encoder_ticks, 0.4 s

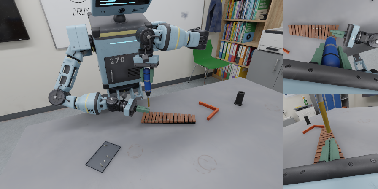R joints 46 36 -74 112 -41 -12 -104, 395 35 89, 50 85 -14, 86 -50 -1, 2. L joints 112 21 -80 110 94 -100 55, 405 41 280, 0 0 -100, -57 -82 0, 34. Torso joints 449. Base. Camera 1058 -186 585, -84 25 -49, 32 95 -7
2576,2460,1205,3328,1583,1915,866,2,3320,2285,1143,3298,3115,912,2670,34,449,0,0,2048

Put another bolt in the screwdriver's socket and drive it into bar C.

2589,2464,1190,3330,1555,1906,902,0,3315,2290,1126,3311,3106,930,2676,20,449,0,0,2048
